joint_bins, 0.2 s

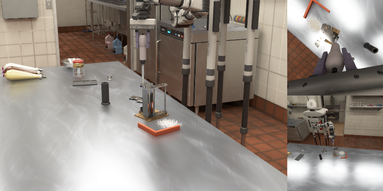R joints -85 105 85 73 81 96 131, 658 456 332, 5 9 -100, 87 -50 0, 35. Torso joints 668. Base. Camera 1283 2102 648, -34 -89 -30, -93 36 -1

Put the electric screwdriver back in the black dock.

128 129 128 128 128 129 128 1 128 128 128 128
